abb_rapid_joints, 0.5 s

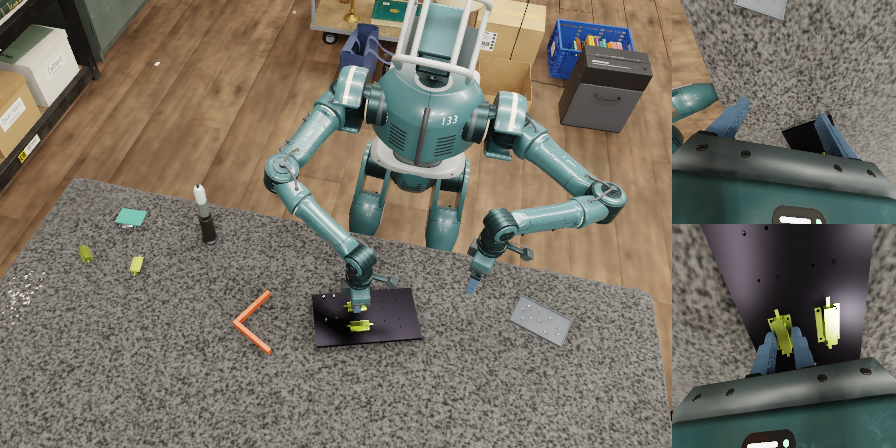R joints 84 23 -101 82 -93 76 -48, 500 -84 35, -1 1 -100, 95 32 0, 22. L joints 87 52 -81 112 -89 97 132, 422 209 171, 0 -1 -100, 95 -31 0, 92. Torso joints 335. Base. Camera 1270 -7 1359, -61 -11 -79, -22 97 3
T_ROB_R: MoveAbsJ [84.1,22.6,-101.2,82.3,-93.2,75.6,-47.9], vmax, fine, tool0;
T_ROB_R: g_MoveTo 22.1;
T_ROB_L: MoveAbsJ [87.1,51.5,-81.2,112.1,-89.0,96.6,132.4], vmax, fine, tool0;
T_ROB_L: g_MoveTo 92.2;
Set_torso [335.2];
Set_base [0.0,0.0,0.0];

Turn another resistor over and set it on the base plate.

T_ROB_R: MoveAbsJ [85.2,23.2,-100.6,83.6,-92.5,76.6,-47.4], vmax, fine, tool0;
T_ROB_R: g_MoveTo 28.3;
Set_base [0.0,-0.2,0.0];
